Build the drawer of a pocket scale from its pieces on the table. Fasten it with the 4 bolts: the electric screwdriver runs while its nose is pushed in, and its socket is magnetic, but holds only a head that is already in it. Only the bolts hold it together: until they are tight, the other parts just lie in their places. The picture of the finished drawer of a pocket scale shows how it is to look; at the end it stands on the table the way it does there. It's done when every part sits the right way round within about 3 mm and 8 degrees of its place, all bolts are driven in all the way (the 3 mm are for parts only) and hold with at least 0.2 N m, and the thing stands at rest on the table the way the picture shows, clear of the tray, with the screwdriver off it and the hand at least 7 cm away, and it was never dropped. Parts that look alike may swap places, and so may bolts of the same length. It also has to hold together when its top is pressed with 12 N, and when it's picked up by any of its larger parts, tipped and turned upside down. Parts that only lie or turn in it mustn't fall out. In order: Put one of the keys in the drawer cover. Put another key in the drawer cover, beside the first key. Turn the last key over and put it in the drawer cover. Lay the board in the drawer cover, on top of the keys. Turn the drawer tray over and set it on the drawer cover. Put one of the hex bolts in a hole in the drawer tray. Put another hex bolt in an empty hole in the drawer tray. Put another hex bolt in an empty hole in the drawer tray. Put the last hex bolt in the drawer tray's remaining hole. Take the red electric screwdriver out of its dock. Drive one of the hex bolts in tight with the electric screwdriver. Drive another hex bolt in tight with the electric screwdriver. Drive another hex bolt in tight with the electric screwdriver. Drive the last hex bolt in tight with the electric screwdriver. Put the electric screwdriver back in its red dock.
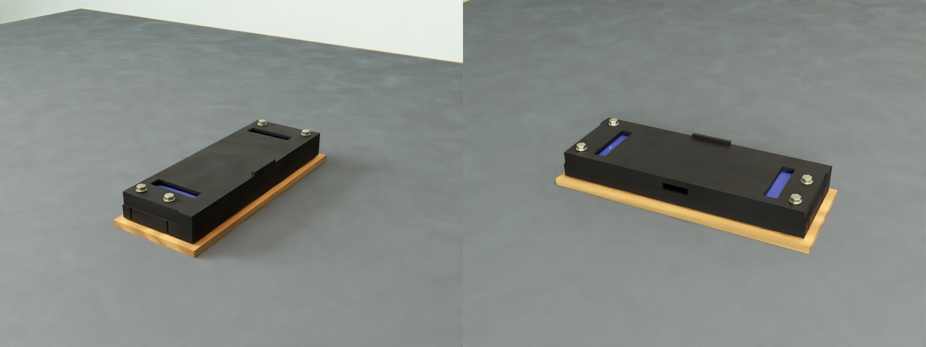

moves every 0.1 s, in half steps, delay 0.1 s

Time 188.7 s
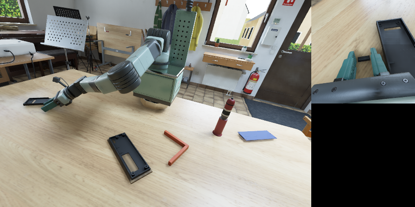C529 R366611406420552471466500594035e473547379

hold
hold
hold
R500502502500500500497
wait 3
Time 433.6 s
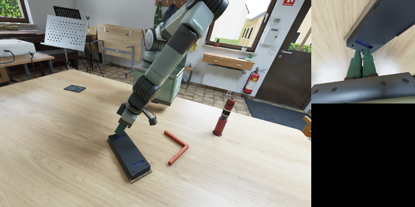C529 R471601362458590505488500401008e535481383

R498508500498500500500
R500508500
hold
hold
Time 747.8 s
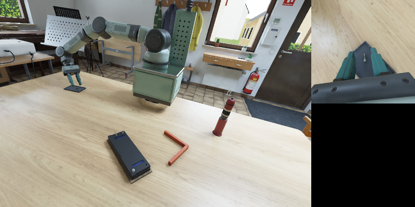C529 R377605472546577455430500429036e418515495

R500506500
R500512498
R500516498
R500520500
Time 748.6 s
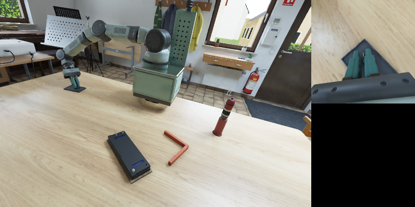C529 R377610471546577455430500429013e418519494

hold
R500502500500500500494
hold
hold
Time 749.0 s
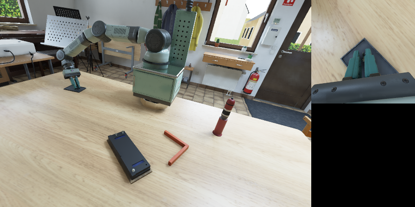C529 R377611472546577455430500429012e418520494

hold
hold
R500502498500500500497
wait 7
R500500498
R500496498
R502490498
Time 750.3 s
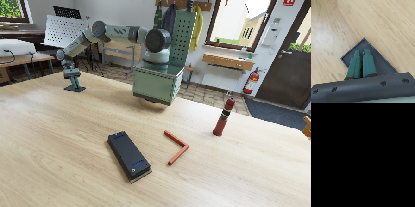C529 R377611471546577455430500429009e418520494

R502482500500504500500
R500478500500510500500
R502478498500520500500
R506482498500530500500
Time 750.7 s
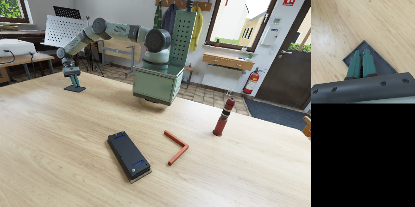C529 R378607471544577453426500432009e418516495

R506492498500538500500
R506504500500536500500
R504514500500528500500e518490532
R502518500500518500500
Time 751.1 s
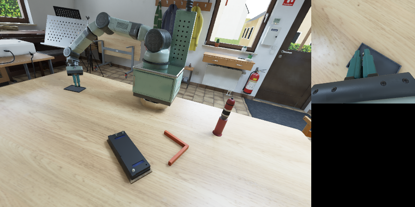C529 R379606471531577444412500452009e422508502

R502522500
R500518500
R500514500
R500508500
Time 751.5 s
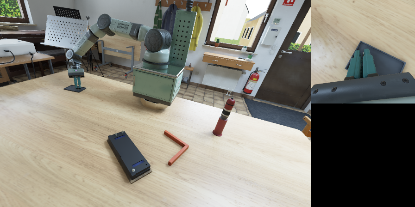C529 R379610471528577442410500457009e423510504

hold
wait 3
R500502500500500500505
hold
hold
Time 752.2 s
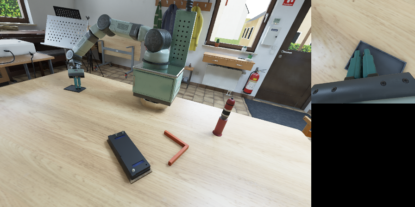C529 R379611471528577442410500457013e423511504

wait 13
R500500500
R500494500
R500486498
R500474498
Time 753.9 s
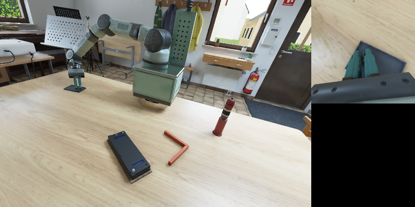C529 R379610471528577442410500457014e423511504

R498468500498500500500
R498466502494500498500
R500472502488500494521
R500484504482500492500
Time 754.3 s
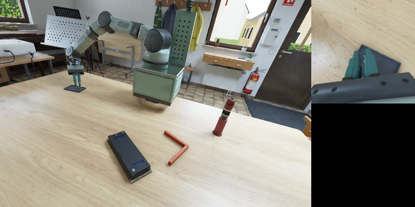C529 R379603471528575440410500457014e424507505

R498498502476500488500
R498510502474500488500
R498514500478500488500
R500512502484500492500
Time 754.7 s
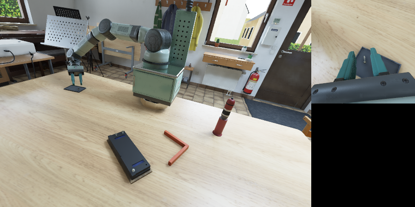C529 R379603471533562429410500457035e424517506

R502508500490500496500
hold
hold
hold
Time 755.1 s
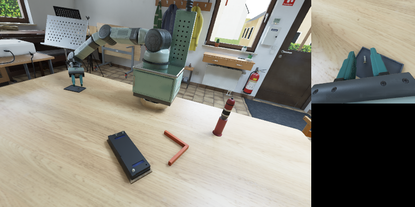C529 R379605472535556425410500457035e424525506

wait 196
R500502500500500500480
R498504500
R498510500500502498500
R500514500
R500518500
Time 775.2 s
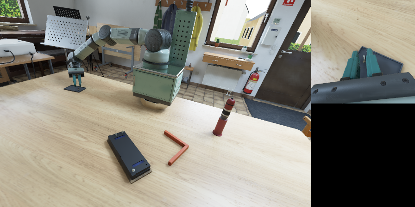C529 R378606472535556425409500458014e424526506

R500518500
R500518500
R500512500
R500506502
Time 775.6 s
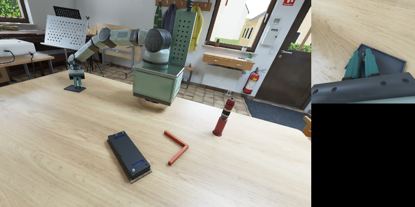C529 R379609472535556425409501458015e424529505

hold
R500502500
R500502500500500500486
hold
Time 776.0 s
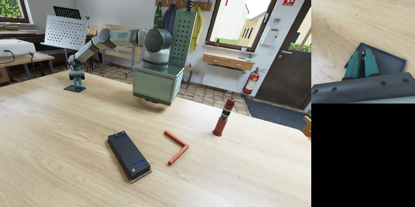C529 R378610472535556425409500458015e424530504

hold
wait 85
R500500500
R500494500
R500482498
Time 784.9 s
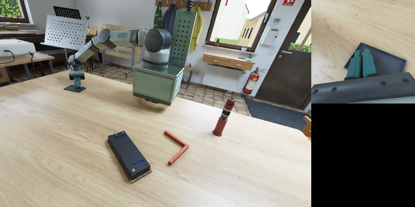C529 R378610472535556425409500458008e424530504

R500466498
R504458492502500502500
R512456480504496502500
R522464460508492504500
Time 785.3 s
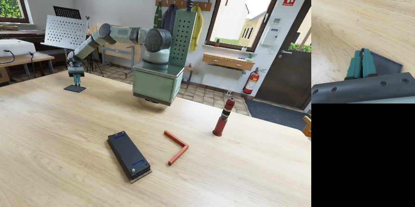C529 R379603470534557425409500458008e424523506

R534476440512488508500e502418494
R544484426516486510500
R550486416518486510500
R554490412520484510500
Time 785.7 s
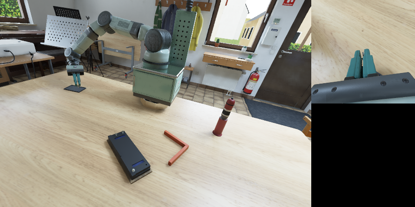C529 R387598457537566434413500450008e424507505

R556494416518484512500
R558494418518484512500e498436450
R560492420518484514500
R558492418518484514500
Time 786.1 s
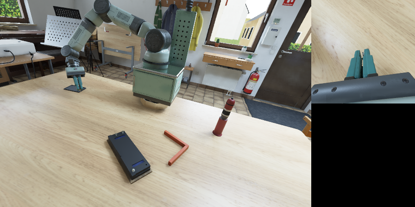C529 R398597439538577448419500441008e423491495

R558494418516484514500
R560494414516484514500
R560496416516484514500
R564496414516484514500
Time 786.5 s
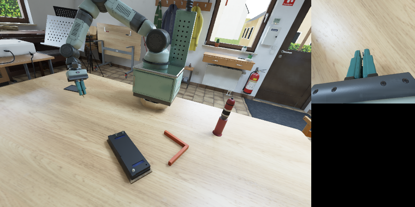C529 R410596422535586462427500432008e423479478

R566498414514484516500
R566498416514484516500
R564498418514484516500
R566496418514484518500
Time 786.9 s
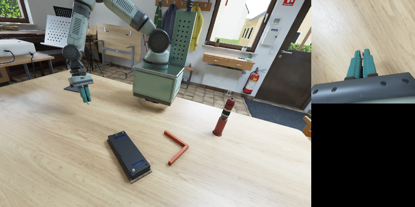C529 R424595404528593476435500424008e426470455

R566498420512484518500
R564500426512486516500e559478386
R566500428512486518500
R570500428512484518500
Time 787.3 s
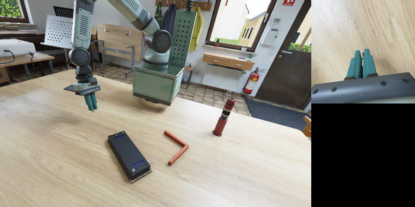C529 R437595388519597487444500417008e436464430

R572500428510484518500
R574498424510484520500
R578496424510484520500
R576496430510484520500
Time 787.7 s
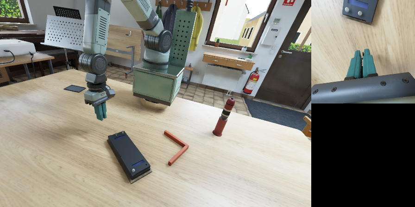C529 R452595372506600496454500411008e457461406

R576496432510484520500
R578496432508484522500e626512441
R580500430508484522500
R578502432506484520500
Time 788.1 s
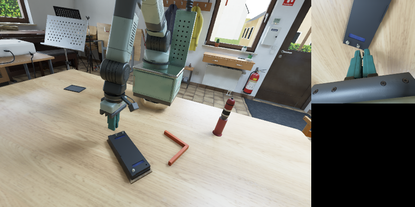C529 R468594358491600503464500407008e483462391

R580502432506484520500
R580502436506484522500
R584500436506484522500
R584502436504484522500
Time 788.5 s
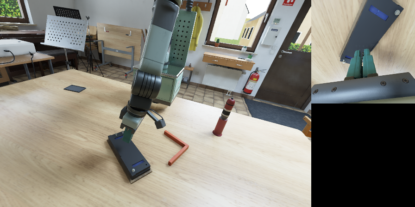C529 R485595344476597506475500403008e507468384

R578504438504484520500
R572510444502486518500
R558514456502488516500
R540520472500492512500
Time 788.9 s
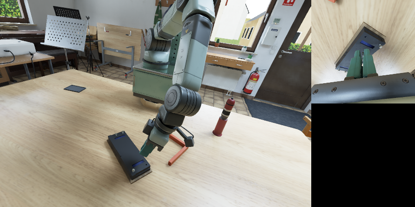C529 R500596332463593505485500401008e526478381

R520522484500496506500
R506520494500498502500
R500516500
R500510502
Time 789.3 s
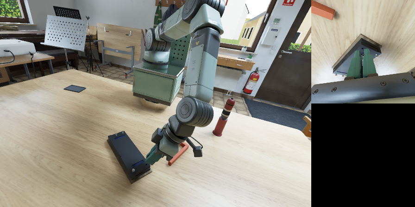C529 R504600329458591505488500401008e532485380

hold
R500502500
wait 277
R500502500
R500504500498500500500
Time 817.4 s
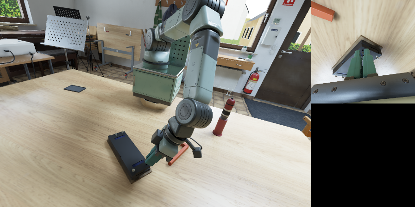C529 R504601329458591505488500401008e532486380

R500506500496500502500
R500508502496500502500
hold
R500502500498500500500
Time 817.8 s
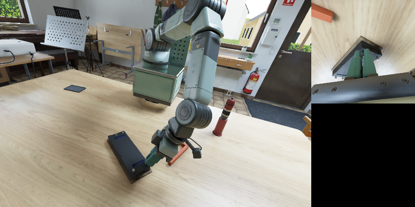C529 R504602329458591503488498401008e534487380

hold
hold
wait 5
R500502500
R500504500
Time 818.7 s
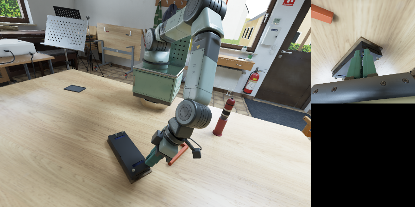C529 R504602329458591502488497401008e534487380

R500508500
R500506498
R500506498
R498506498
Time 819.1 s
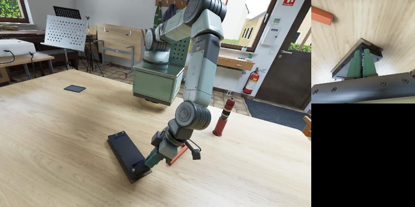C529 R504604329458591502488497401008e534488380

hold
R500502500
hold
hold
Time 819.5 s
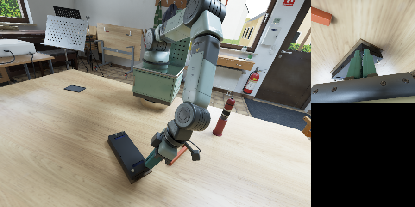C529 R504604329458591502488497401008e534489379

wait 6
R500500500500500500514
R500500500500500500506
hold
hold
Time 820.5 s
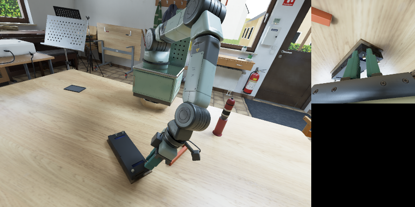C529 R504605329458591502488497401023e534489379

hold
hold
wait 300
R500494500
R500486500
